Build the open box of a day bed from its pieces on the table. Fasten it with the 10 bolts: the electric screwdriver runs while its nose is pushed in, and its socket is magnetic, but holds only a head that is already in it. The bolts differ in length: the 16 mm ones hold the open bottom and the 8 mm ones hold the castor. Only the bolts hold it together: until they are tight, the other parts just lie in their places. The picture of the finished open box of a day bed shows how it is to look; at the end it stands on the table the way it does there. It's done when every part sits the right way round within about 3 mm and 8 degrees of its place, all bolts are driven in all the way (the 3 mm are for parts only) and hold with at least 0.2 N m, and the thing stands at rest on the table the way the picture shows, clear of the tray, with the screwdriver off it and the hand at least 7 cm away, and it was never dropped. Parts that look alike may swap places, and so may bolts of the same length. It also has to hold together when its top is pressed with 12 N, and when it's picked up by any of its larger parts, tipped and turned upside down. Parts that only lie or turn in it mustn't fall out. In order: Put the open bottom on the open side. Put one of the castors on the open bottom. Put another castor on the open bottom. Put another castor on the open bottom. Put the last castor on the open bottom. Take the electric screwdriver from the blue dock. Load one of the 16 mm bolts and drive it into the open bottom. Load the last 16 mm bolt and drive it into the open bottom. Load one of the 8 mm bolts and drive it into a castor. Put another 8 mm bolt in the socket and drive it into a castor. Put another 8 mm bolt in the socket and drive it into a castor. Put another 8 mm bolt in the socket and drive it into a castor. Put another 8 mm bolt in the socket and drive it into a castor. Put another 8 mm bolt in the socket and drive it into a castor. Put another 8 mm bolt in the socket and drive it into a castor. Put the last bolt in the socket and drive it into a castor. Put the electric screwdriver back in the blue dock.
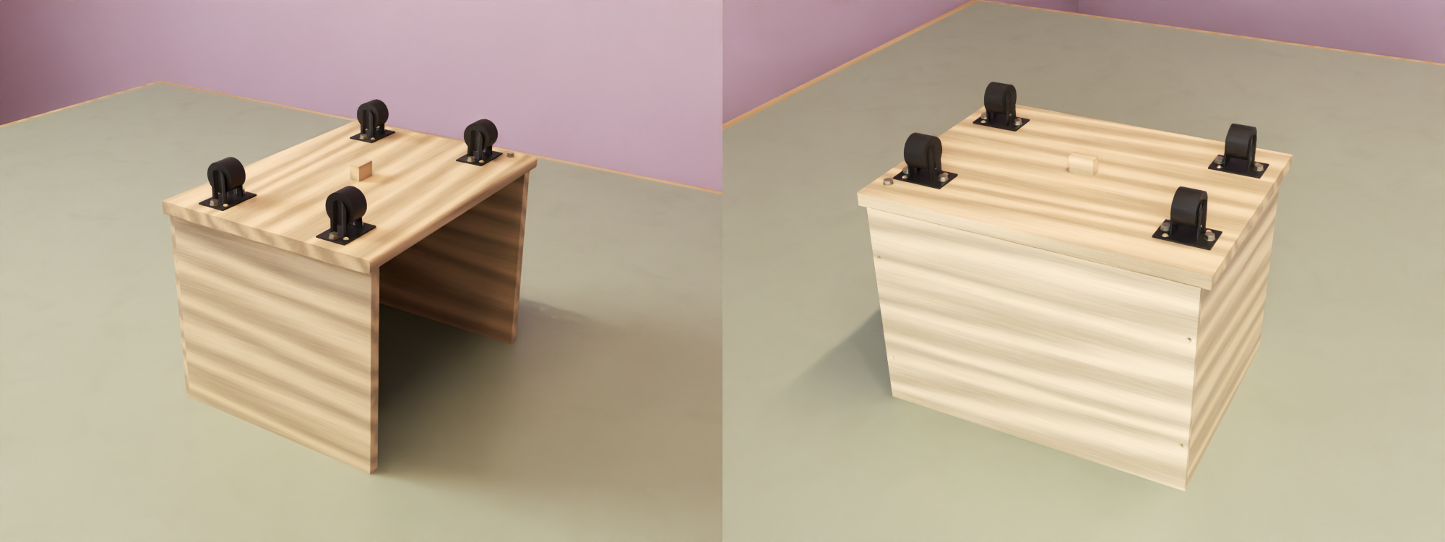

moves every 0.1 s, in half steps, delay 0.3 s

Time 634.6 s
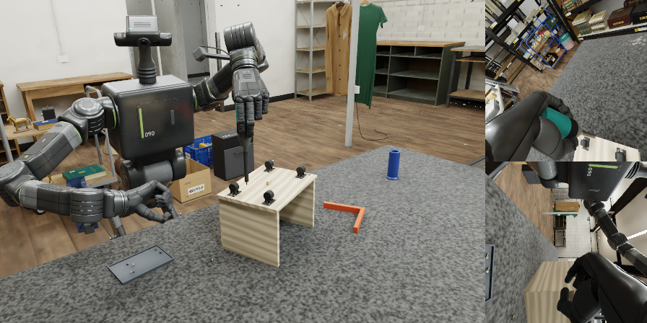C521 R448618465576565506518471594002t518535606i519559608m507544574r490540566l479539560e343596478 L503568463502600500485500599029t515480624i524436626m507436625r490457556l478458551e504533556

R451538482521554555500 L505534503
R452532480520558551500 L500516502
R449538483517560547500 L499512504
R447540481516562542500
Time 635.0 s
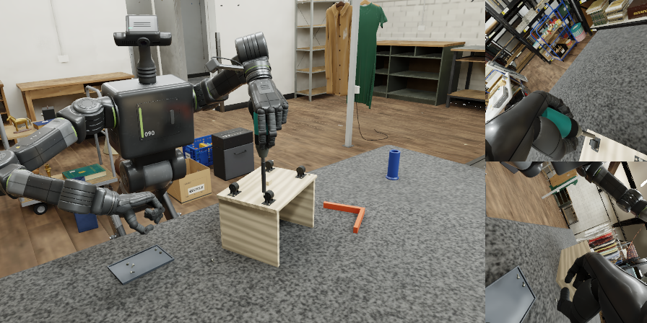C521 R438627460545589499555473579002t518535606i519559608m507544574r490540566l479539560e336589479 L511575461503600500474500597029t515480624i524436626m507436625r490457556l478458551e504537554

R449540481513562538500
R455538483511558530500
R466534487507546523500
R478532493505530513500
